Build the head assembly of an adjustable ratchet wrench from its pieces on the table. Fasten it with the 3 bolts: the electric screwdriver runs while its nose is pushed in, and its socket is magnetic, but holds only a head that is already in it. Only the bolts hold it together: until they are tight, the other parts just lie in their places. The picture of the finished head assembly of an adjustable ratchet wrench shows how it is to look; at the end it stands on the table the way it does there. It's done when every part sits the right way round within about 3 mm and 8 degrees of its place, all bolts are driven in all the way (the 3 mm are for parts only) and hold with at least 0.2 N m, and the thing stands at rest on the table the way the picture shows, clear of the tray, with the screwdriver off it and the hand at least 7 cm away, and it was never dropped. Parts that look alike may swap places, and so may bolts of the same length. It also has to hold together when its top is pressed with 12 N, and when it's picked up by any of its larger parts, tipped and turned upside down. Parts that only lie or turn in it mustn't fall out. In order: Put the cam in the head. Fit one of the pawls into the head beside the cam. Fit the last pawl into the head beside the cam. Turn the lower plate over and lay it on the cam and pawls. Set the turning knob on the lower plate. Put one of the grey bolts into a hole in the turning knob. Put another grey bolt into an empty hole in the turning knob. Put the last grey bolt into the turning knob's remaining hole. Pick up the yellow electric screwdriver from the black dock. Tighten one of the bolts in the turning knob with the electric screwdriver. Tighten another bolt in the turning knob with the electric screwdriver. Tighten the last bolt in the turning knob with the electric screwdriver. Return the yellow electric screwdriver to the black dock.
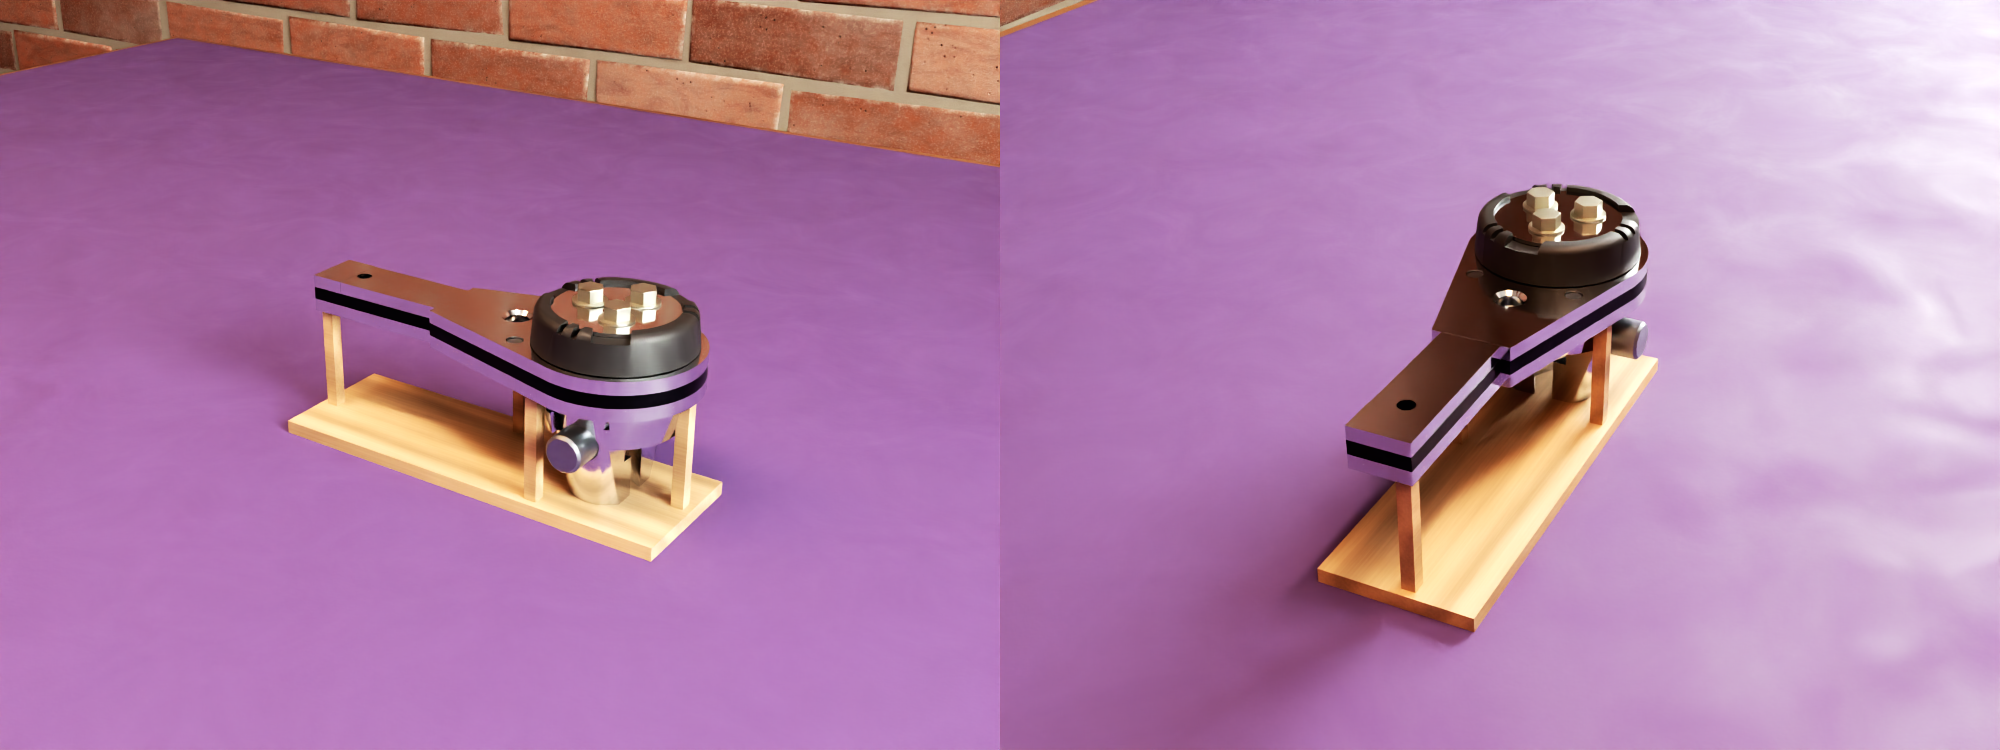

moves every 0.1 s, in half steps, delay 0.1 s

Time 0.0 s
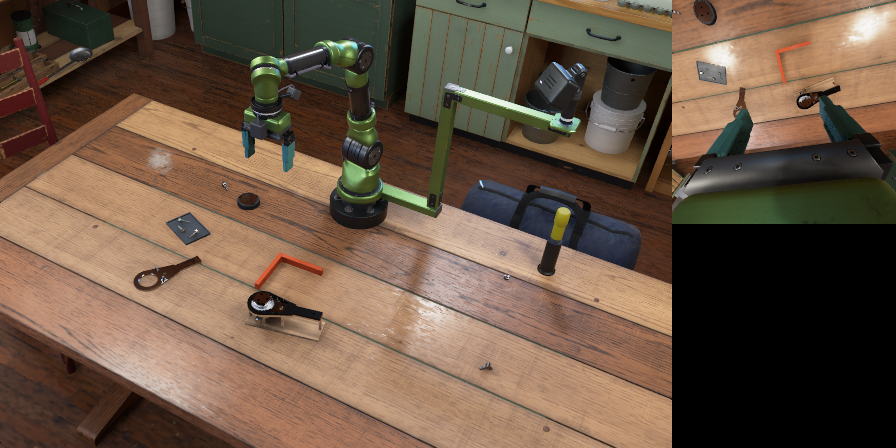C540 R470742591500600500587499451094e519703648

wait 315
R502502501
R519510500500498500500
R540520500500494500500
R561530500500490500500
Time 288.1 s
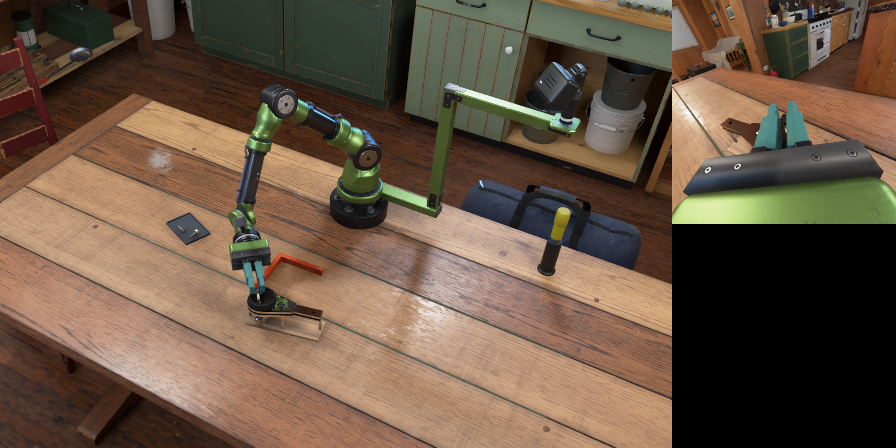C540 R465804548524515404403500476013e474729637

hold
R500502500502500501500
R499502498
R499502498500500500500
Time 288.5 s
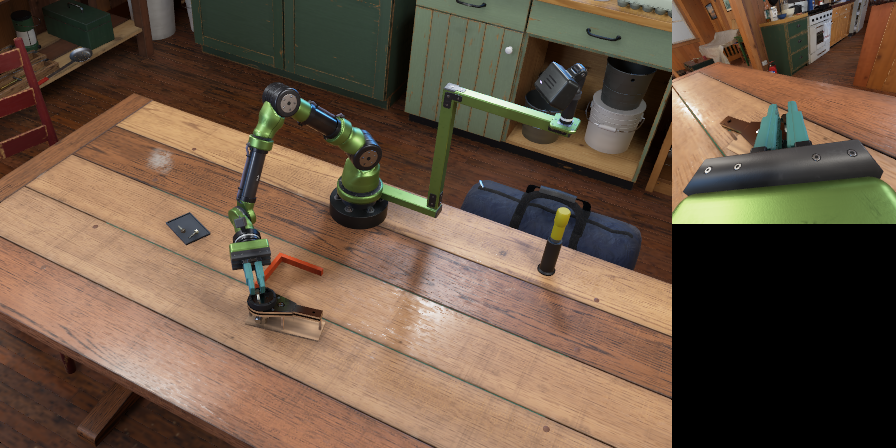C540 R465804548524519405403499476013e475728636

R500500500496500499500
R501500502493500498500
R501502502493500498500
R501502502493500498500
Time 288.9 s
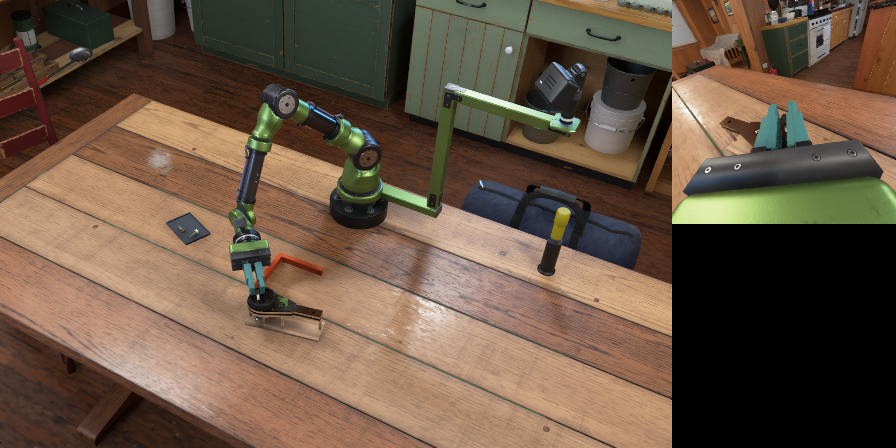C540 R464804548524516404403500476013e474729637

hold
hold
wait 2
R500502500
R500506500
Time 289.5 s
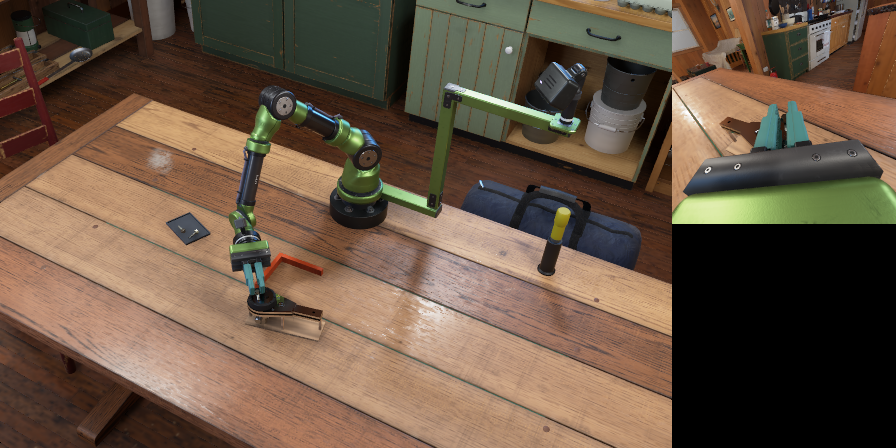C540 R464804548524513404403499476013e473730637

R500510500
R500512500
R500512500
R500510500
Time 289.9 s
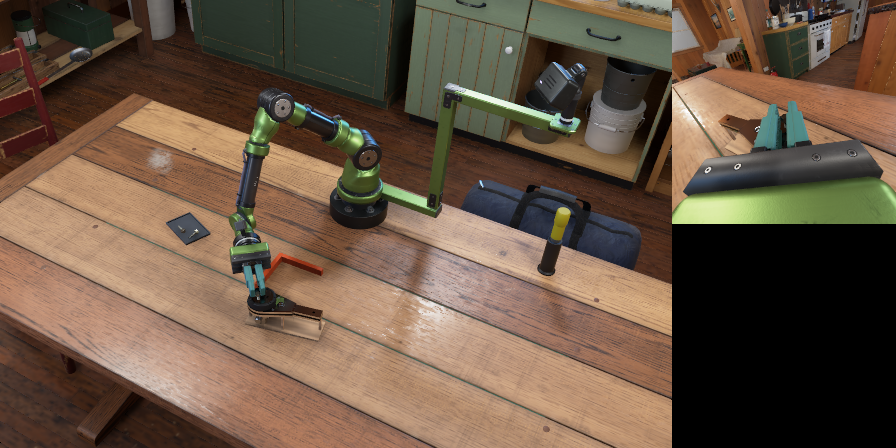C540 R465807548524513404403500476013e472731637

R500508500500500500514
R500506500500500500509
hold
hold
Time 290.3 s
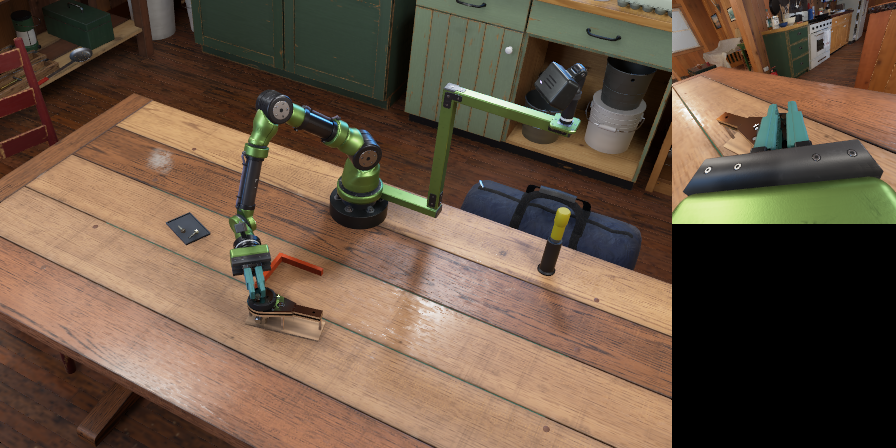C540 R465808548524513404403500476013e471733636

hold
hold
hold
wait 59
R500494500
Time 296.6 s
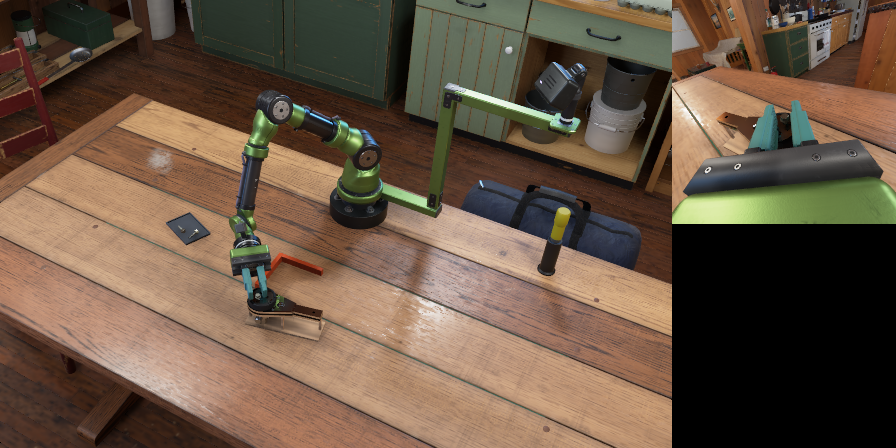C540 R465808548524513404403500476022e471733636

R497482503502500499500
R493476511504502499500
R482482524508506500500
R471492542512512498500
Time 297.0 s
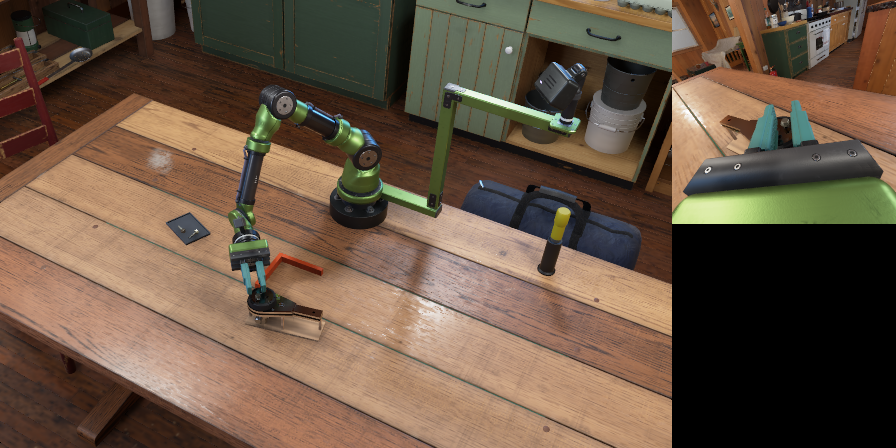C540 R463804551522516404402501478022e474728638

R462506562516516497500
R456514574518520499500
R448516583518522499500
R442516585518524499500
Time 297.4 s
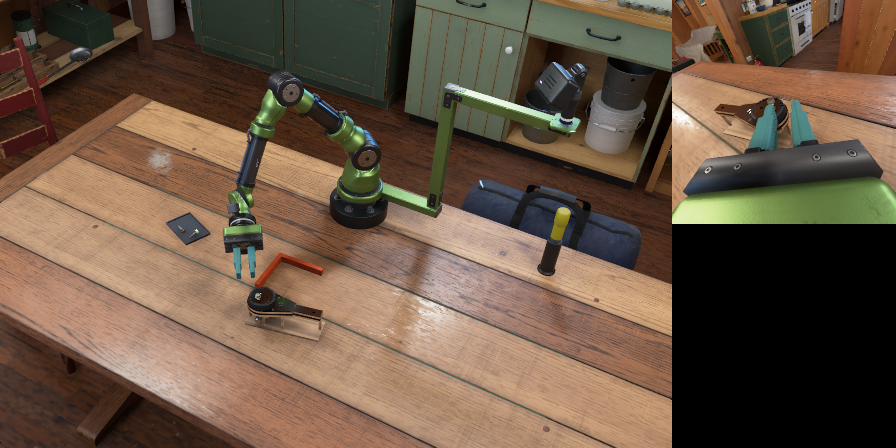C540 R455806564510526404401504490022e478723643

R441516587518526497500
R439516590516528497500
R439516588515530500500e508488533
R440518585513530500500
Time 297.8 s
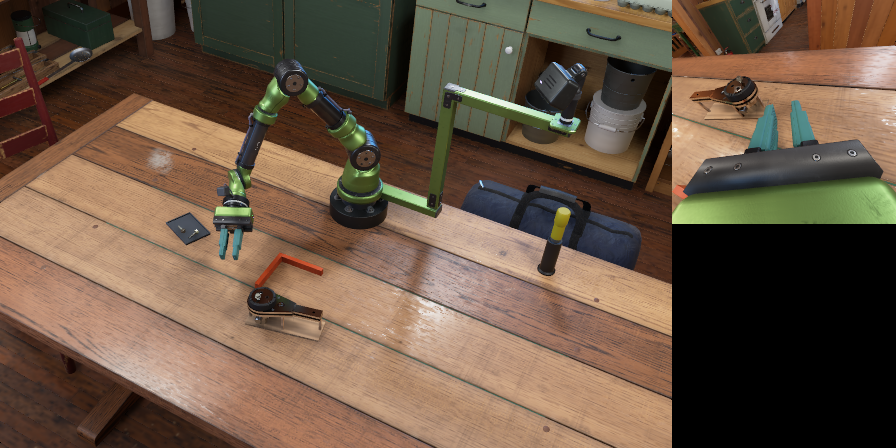C540 R440810585489539409401505514022e481718651

R442518585511530501500e503496510
R441518587508530500500
R439516590507530502500e495504504
R439516590505532503500e492508500
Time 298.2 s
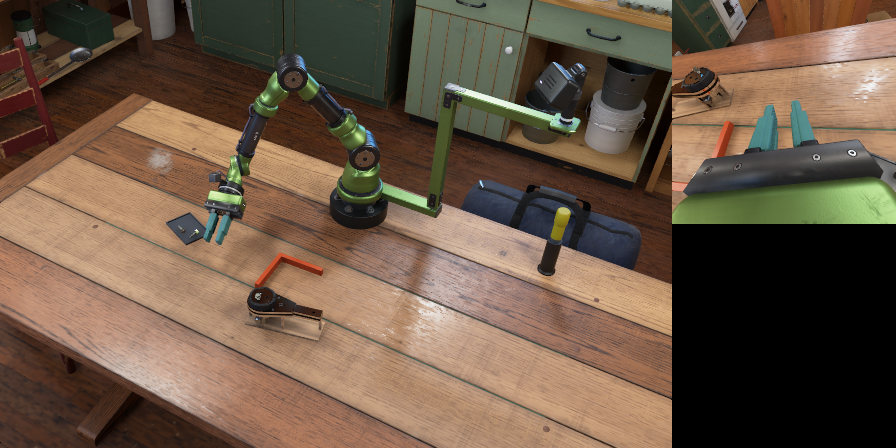C540 R427813605469545416407503536022e481718653

R446514583503530503500
R452512575501526504500e485510507
R456512568501522504500e482514497
R463514557501518502500
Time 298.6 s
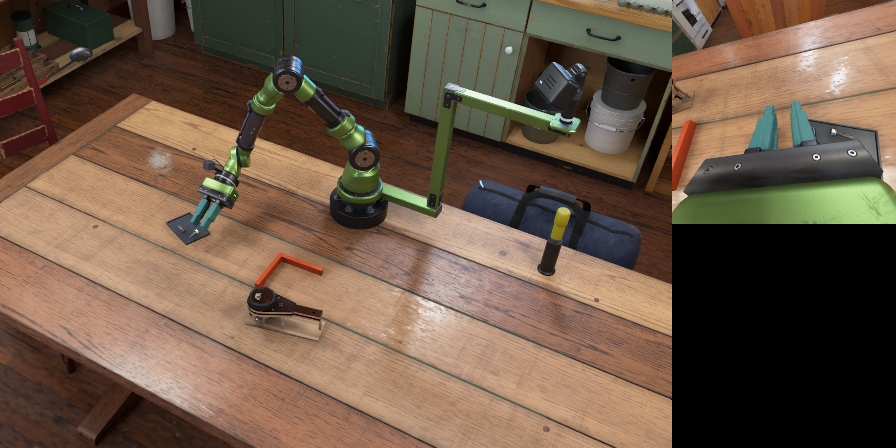C540 R418816620454545423415501552022e479720654

R472516546499516502500
R481520535499512502500e479520494
R491526519
R497526505500502500500e479522487
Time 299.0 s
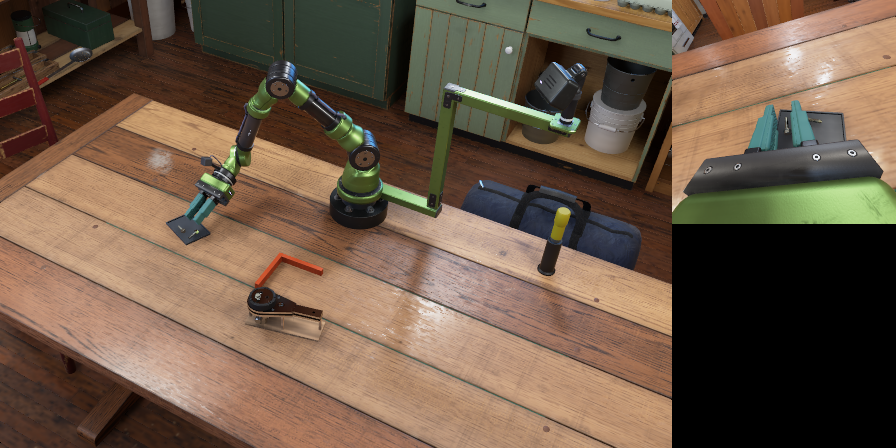C540 R413821629446544428420500560022e473725653

R498516501
R500504500
hold
hold
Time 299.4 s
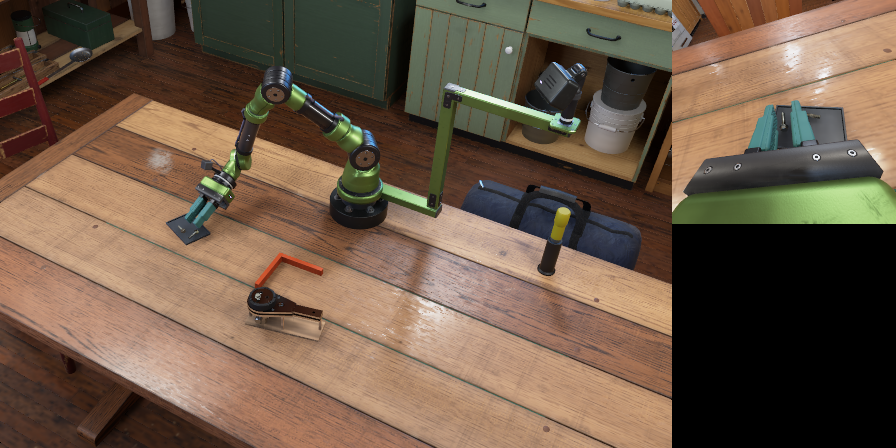C540 R413822629445544429421500561022e472727652

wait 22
R501506498
R503516495
R505522494
R503520497
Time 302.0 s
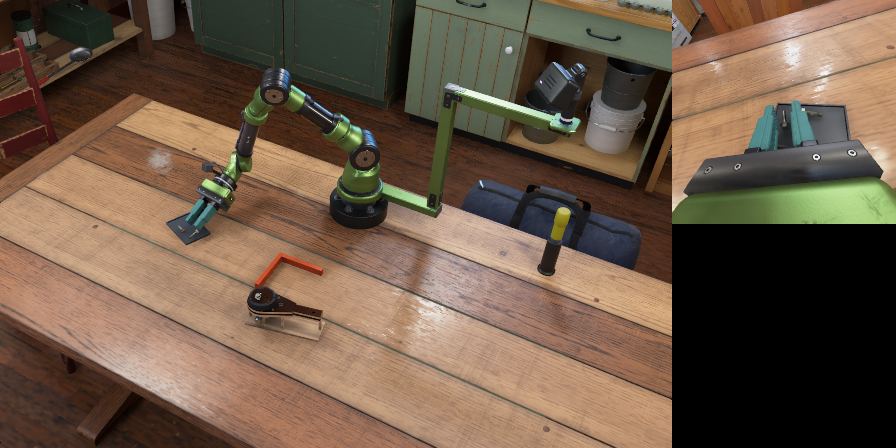C540 R413825628446544429420500561022e470729652

R504518499
R501516498
R499512498
hold
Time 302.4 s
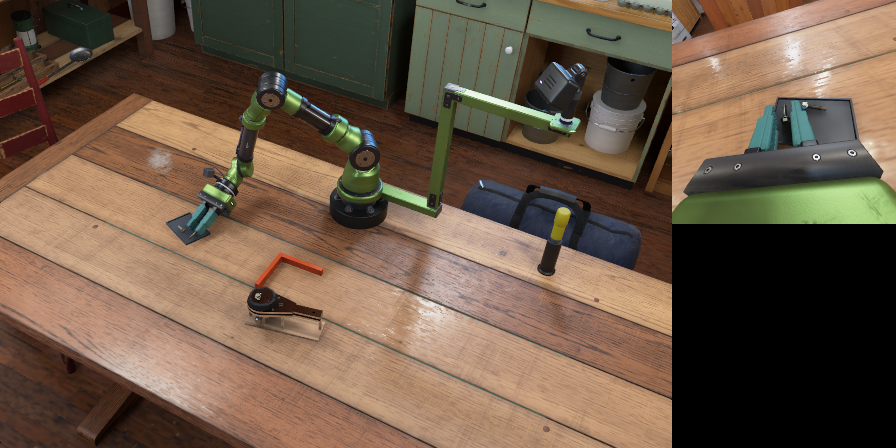C540 R414829628446544429420500561022e469731652

hold
R501500502501502502478
hold
R500500500500500500500
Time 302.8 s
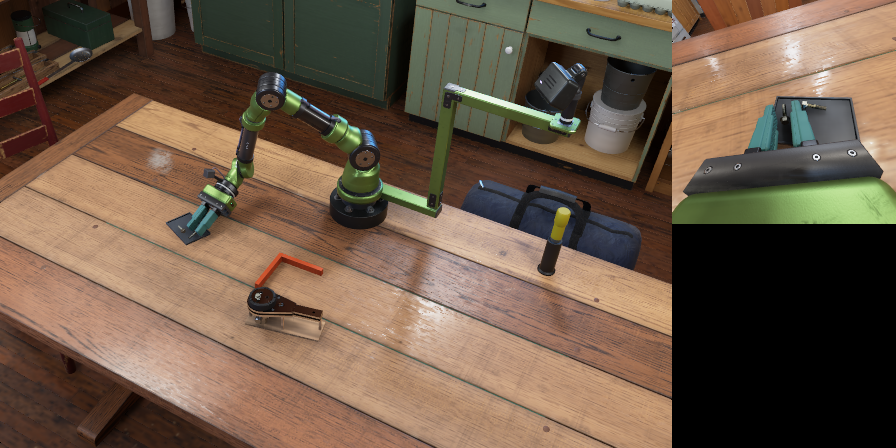C540 R414829628445543429421499561021e468731652

hold
hold
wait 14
R500494500
R502474499
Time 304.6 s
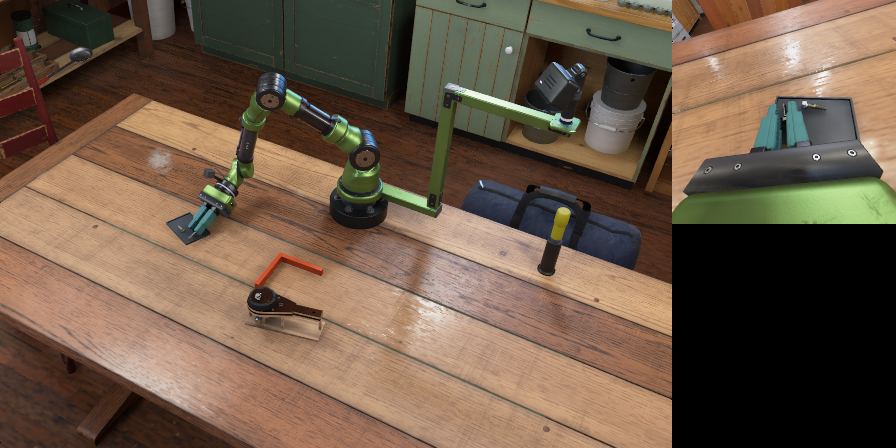C540 R414829628445544429421500561013e468731652

R505460494505496503500
R512460484517490509500
R520468471529484518500
R524476463537478524500
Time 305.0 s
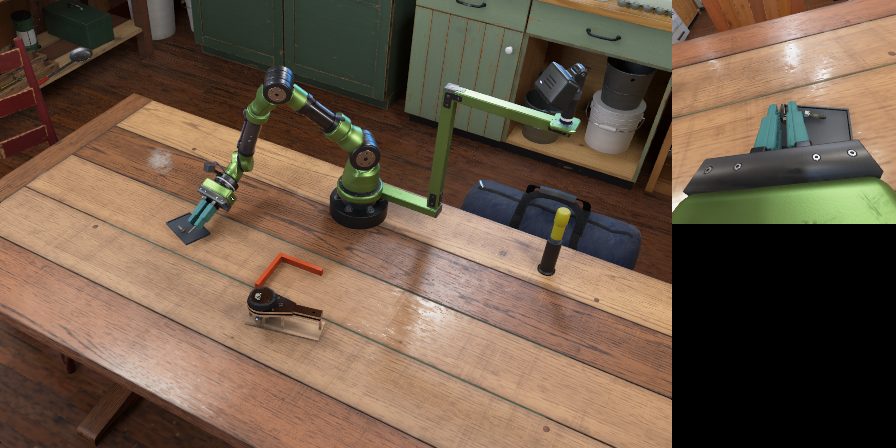C540 R415822627446546430419494558013e474725651

R527484458539472526500
R528490460541470525500
R528490462541468525500
R528490460541466525500
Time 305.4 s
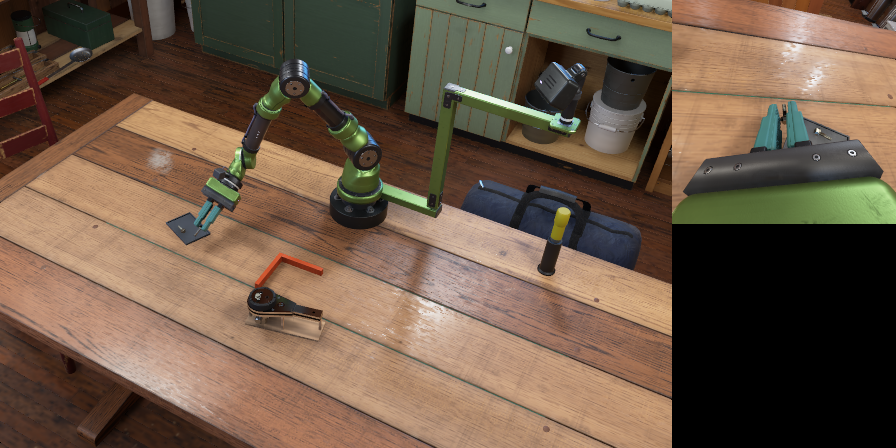C540 R421818617450557435414461532013e487716644

R528492460541464523500
R530492460540464521500
R530490460538464522500
R529490458538462522500
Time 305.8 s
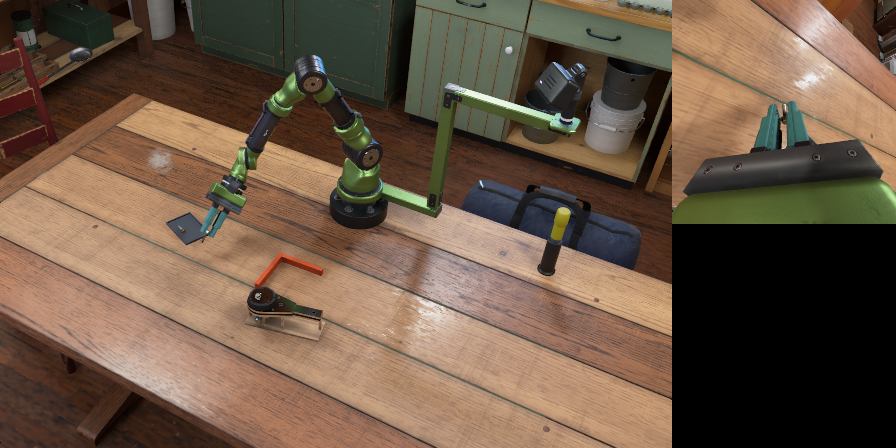C540 R427815608456568442419442494013e497711641

R528490456537460520500
R529488458537458518500
R530488460534456517500
R530488460534456515500
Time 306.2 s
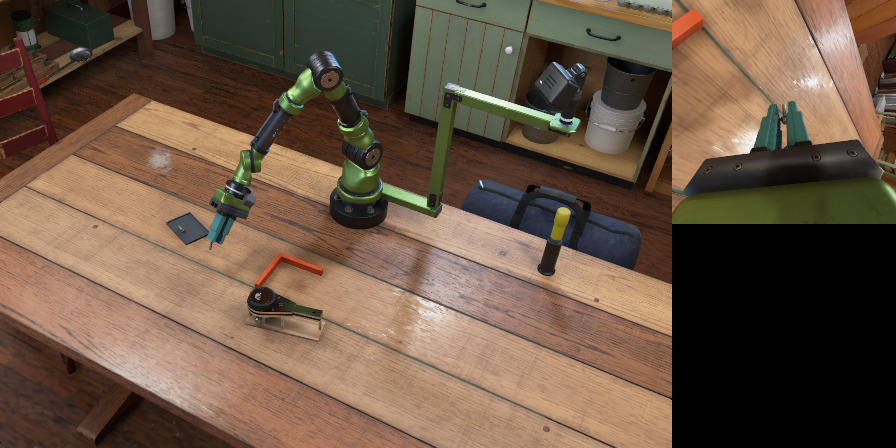C540 R433813600461576449433438459013e503709640

R530488460534456515500
R530488462534454515500
R531490463531452513500
R531490463531452512500
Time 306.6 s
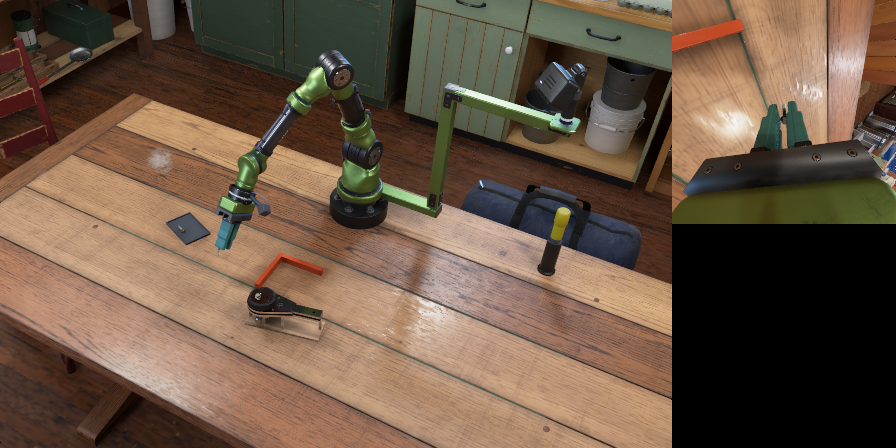C540 R439811591468584457460447426013e508707638

R530490462530452510500
R530488460530450508500
R528488460529448506500
R526488461527448506500
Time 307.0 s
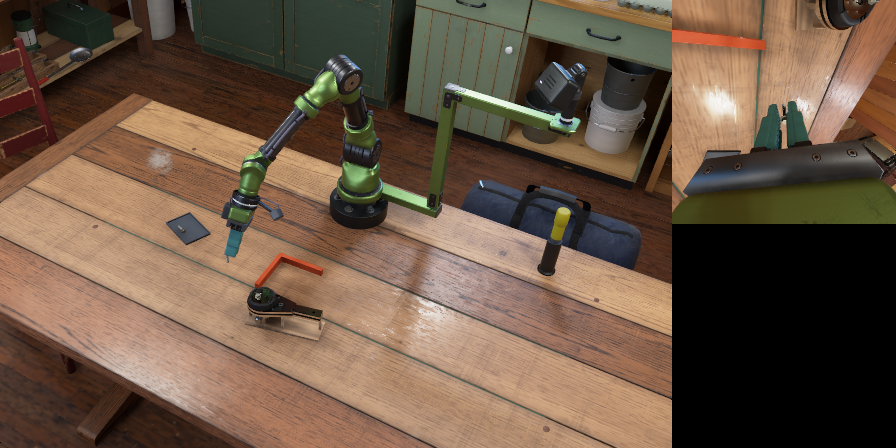C540 R446808583475591466494464407013e513708633

R528488460525448505500
R532488461524446503500
R532490461523446501500
R530490460523446501500
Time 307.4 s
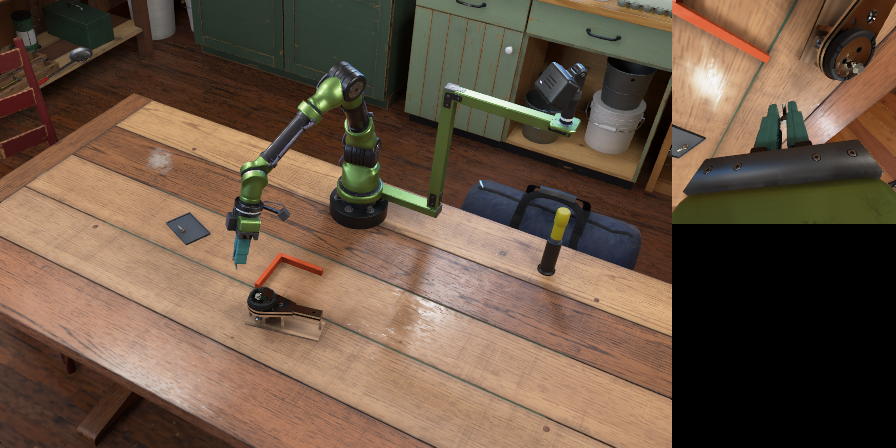C540 R453805573484596477538485409013e514710627

R531490457521446500500
R530490460520446498500
R529490464520446496500
R527490465517448495500
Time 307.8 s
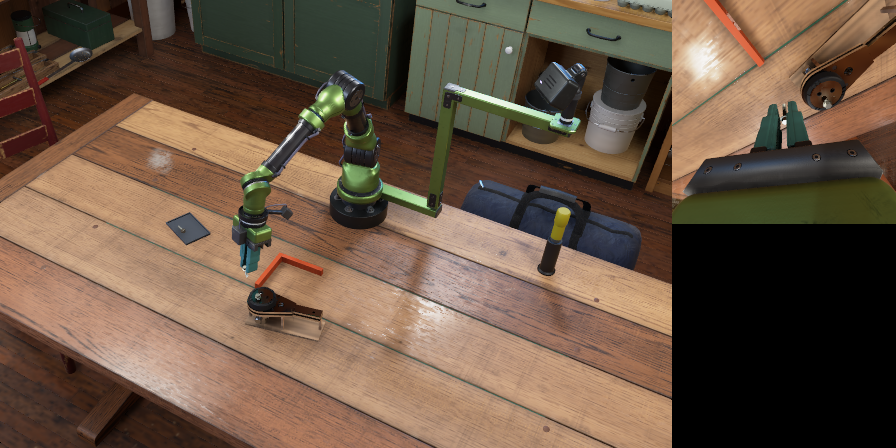C540 R459803564492599489571498430013e513714621

R522490464515452493500
R519492467512456492500
R517496474510462493500
R514502479506468494500
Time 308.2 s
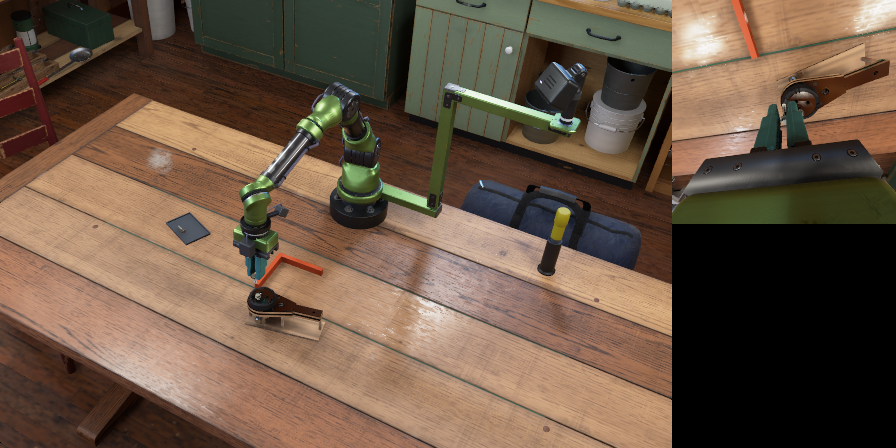C540 R464801558499600497590500456013e511717616

R511508482505476496500
R505516490503486497500
R503520495
hold
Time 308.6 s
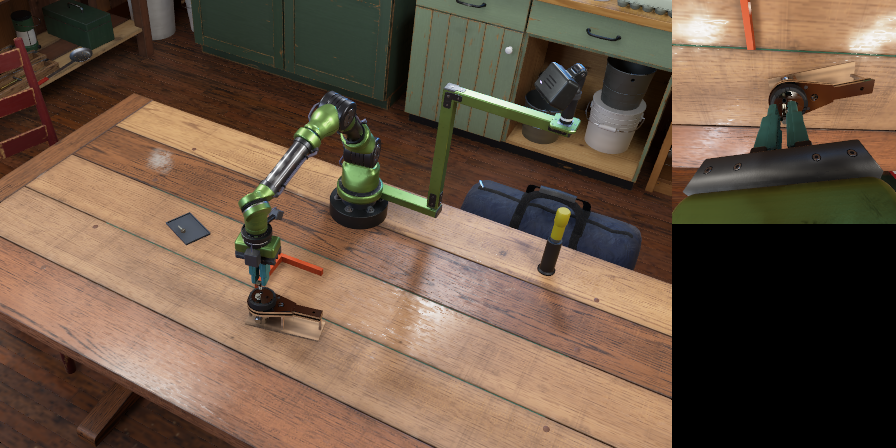C540 R466803554502600501596498473013e509721613

hold
hold
R500500500
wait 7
R501502502502500501500
R501504502506500500500
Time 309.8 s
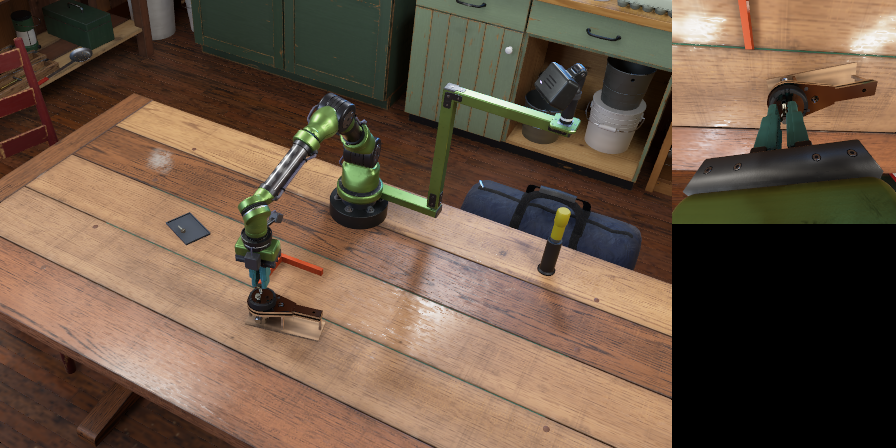C540 R466805554503600501596498473013e508721612

R502506501
hold
R502504499
hold
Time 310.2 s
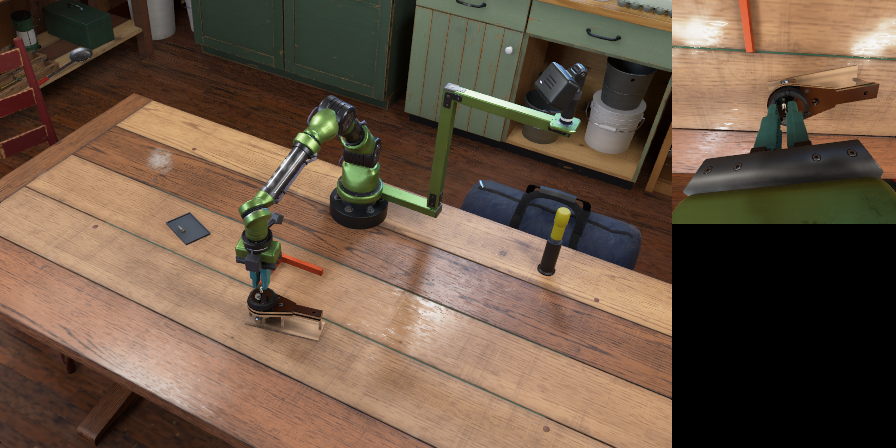C540 R467806554503600504596499473013e508722611

R500504500
hold
hold
R501502498
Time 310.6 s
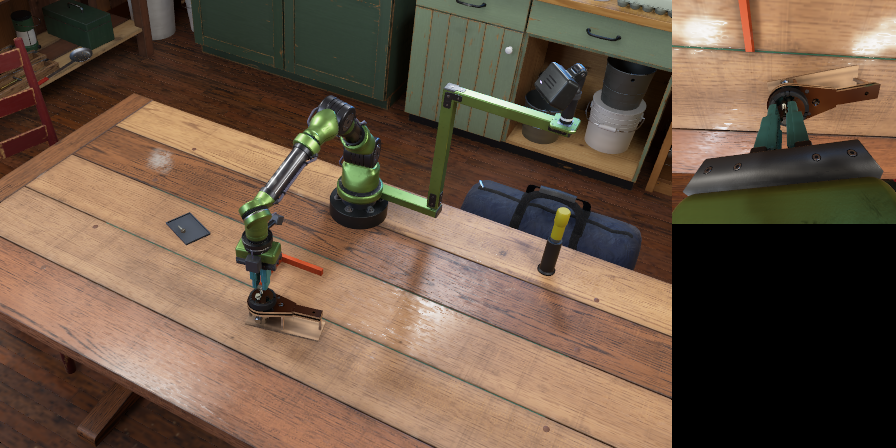C540 R467806554502600504596499473013e508722611

R501502498494500500500
R500502500484500503500
R501502502475500506500
R501502504473500508500
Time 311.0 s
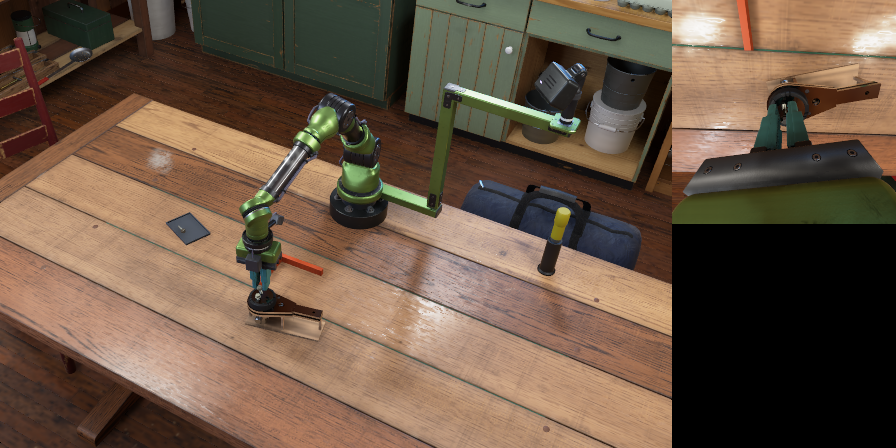C540 R467807555501600497596498473013e509718615

R502502506473500508500
R502502506475500508500
R502502506479500506500
R501502504483500505500
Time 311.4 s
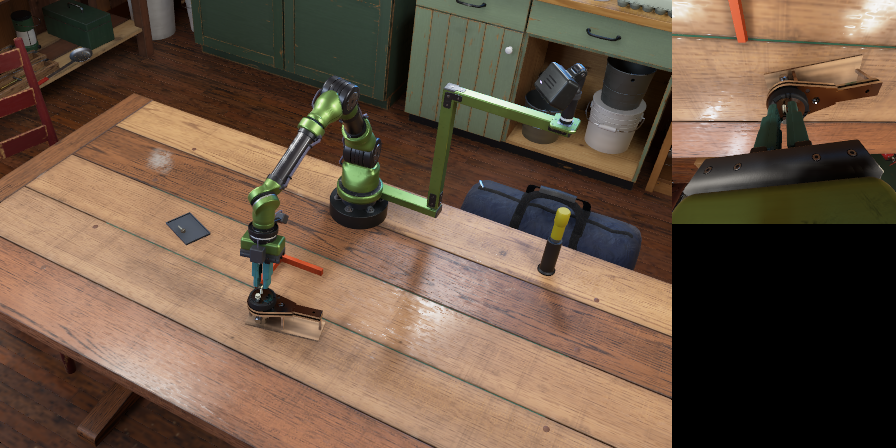C540 R467807556496598480596498473013e511714622

R501500502488500502500
hold
hold
hold
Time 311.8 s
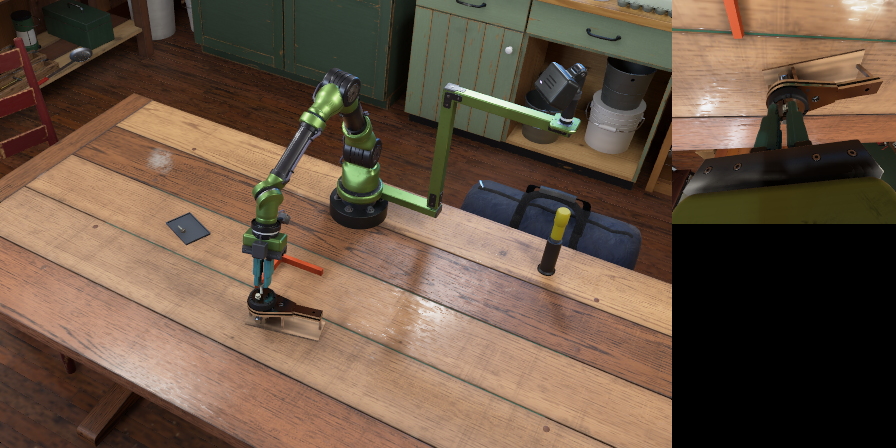C540 R467807556494595471596498473013e511712625

hold
R500502500504500501500
R500502500510500499500
R500502500510500497500
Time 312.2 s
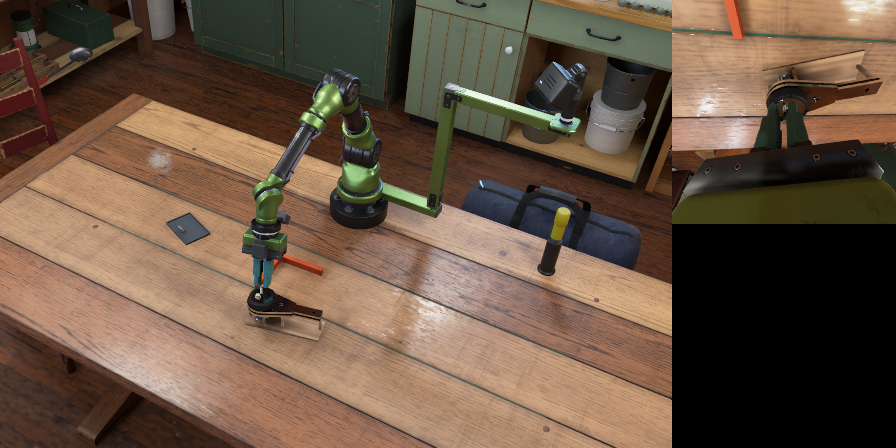C540 R467807556494596473596499473013e511712624

R500504500
R500504500
R499504498
R499504498498500501500
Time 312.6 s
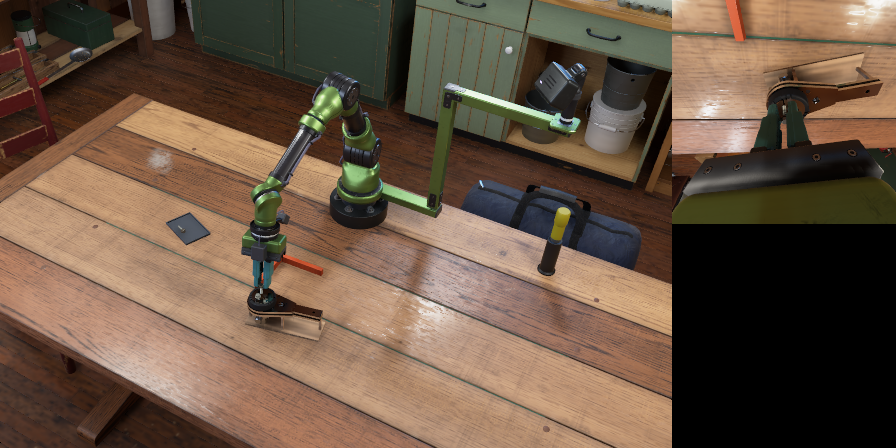C540 R467807556495597476596498473013e511713623

R501502502494500502500
R501502502492500502500
R502502501494500502500
R501502502496500501500
